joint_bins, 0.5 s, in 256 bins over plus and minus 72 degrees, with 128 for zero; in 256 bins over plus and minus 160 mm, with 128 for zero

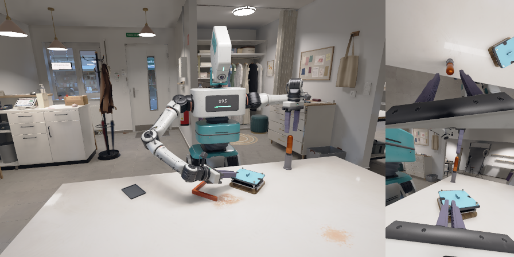R joints 50 39 -74 78 141 -68 78, 395 -27 66, -33 90 -28, 94 34 0, 8. L joints 123 93 -97 133 -73 109 -116, 273 372 239, 0 0 -100, 34 -94 0, 64. Torso joints 327. Base. Camera 1289 -387 535, -96 17 -24, 18 98 -2

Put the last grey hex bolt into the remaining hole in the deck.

128 128 128 128 128 128 128 47 128 128 128 128 128 128 128 127 128 128 128 128
